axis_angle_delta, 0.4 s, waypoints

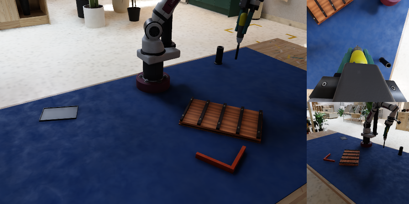R 187 362 278, 0 -22 -97, -100 -1 0, 33. Camera 1036 -634 653, -72 45 -53, 52 85 1

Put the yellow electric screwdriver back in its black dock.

position: -13.7 8.4 1.3; rotation: 0.54 0.25 -0.80 1.1; gripper: 2.3
